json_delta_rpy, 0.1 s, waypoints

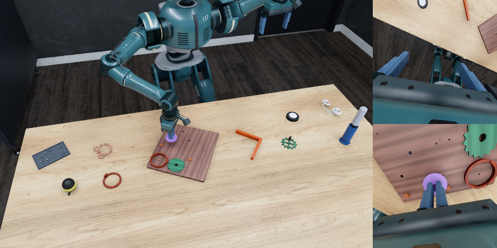R 498 -279 69, -1 0 -100, 74 -67 0, 7. L 413 246 447, 0 0 -100, 0 -100 0, 110. Base. Camera 1339 -556 1044, -64 27 -72, 39 92 -1

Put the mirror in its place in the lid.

{"right": {"position": {"x": 7.5, "y": 29.1, "z": 0.6}, "rotation": {"roll": 0.2, "pitch": -0.2, "yaw": 0.8}, "grip": 0.00}, "left": {"position": {"x": 0.2, "y": 0.0, "z": -0.3}}, "base": {"forward": 0.1, "left": 0.5, "turn_left": 0.0}}
